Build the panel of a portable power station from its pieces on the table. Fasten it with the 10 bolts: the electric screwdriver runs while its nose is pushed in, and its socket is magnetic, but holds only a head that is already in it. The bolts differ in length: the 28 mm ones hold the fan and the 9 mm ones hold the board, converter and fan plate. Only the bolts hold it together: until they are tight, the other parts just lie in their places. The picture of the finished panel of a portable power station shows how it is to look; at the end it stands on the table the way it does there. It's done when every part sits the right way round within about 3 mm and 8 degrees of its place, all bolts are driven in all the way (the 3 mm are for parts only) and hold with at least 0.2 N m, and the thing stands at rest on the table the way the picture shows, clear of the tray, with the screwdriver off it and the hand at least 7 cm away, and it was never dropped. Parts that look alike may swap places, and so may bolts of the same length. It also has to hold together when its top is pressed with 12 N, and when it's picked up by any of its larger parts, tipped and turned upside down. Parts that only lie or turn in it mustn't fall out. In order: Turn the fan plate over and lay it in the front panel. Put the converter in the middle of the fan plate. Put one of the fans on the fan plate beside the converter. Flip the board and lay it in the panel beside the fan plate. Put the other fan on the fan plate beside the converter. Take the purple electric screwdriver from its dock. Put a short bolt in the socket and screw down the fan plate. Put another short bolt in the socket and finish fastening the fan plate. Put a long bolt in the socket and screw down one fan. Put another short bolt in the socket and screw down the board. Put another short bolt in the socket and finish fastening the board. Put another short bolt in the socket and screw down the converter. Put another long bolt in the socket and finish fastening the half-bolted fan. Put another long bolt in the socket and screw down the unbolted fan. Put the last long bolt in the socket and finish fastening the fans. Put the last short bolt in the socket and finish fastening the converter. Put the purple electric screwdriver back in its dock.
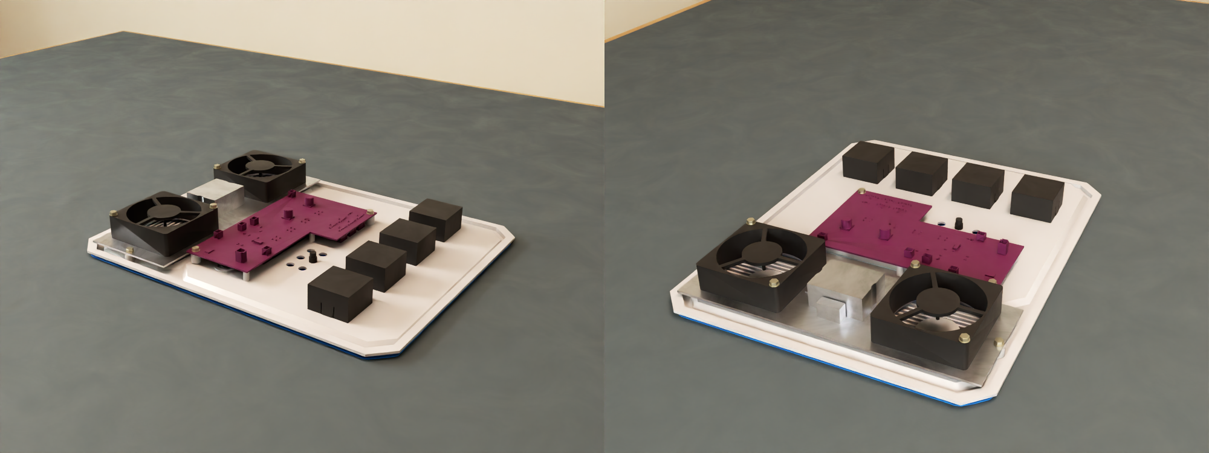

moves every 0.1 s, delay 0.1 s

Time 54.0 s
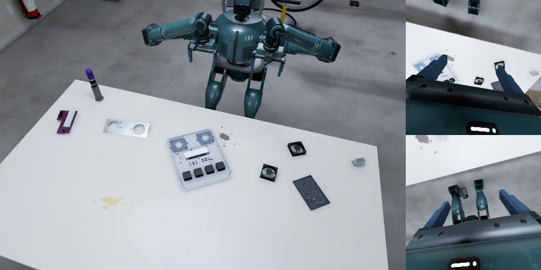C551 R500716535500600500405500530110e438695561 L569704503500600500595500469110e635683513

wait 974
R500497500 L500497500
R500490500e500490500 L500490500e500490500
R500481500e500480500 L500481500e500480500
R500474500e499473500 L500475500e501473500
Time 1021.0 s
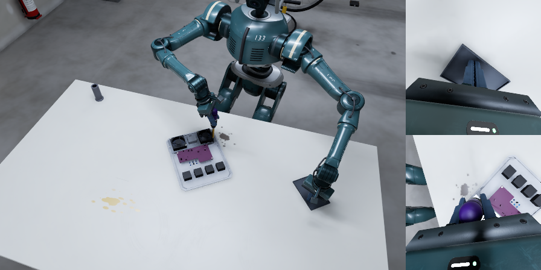C551 R515744465539591487470500405032e451695536 L615783386500600500429500570002e645698450

hold
R499500505
hold
R499500505
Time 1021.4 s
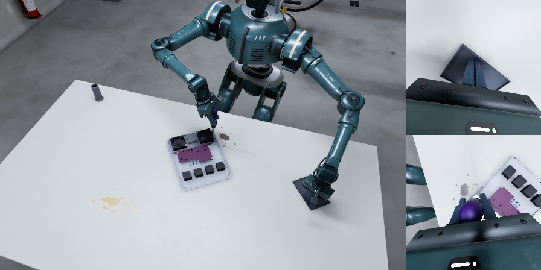C551 R515744465539591487470500405032e451695536 L615783386500600500429500570002e645698450

hold
hold
R499500505
hold
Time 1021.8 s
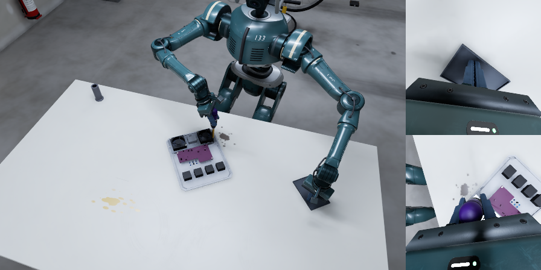C551 R515744465539591487470500405032e451695536 L615783386500600500429500570002e645698450

R499501505
hold
hold
hold
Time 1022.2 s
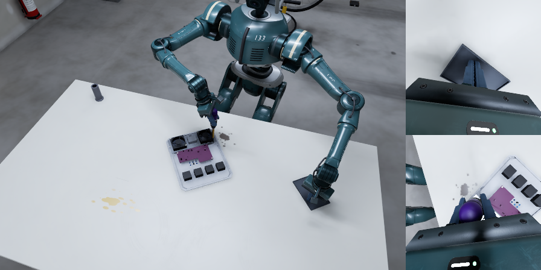C551 R515745465539591487470500405032e451695536 L615783386500600500429500570002e645698450

hold
hold
hold
hold
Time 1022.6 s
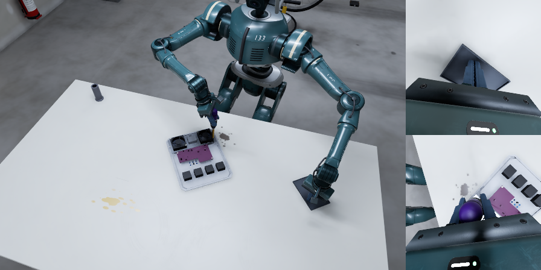C551 R515745465539591487470500405032e451695536 L615783386500600500429500570002e645698450

hold
hold
R499500505
hold
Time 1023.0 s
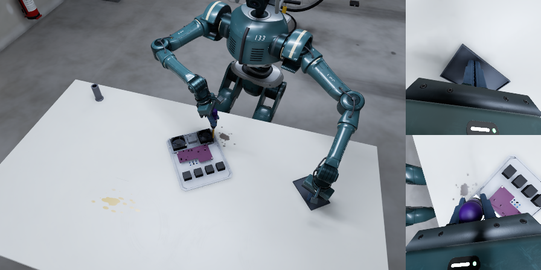C551 R515745465539591487470500405032e451696536 L615783386500600500429500570002e645698450

hold
R499500505
hold
hold
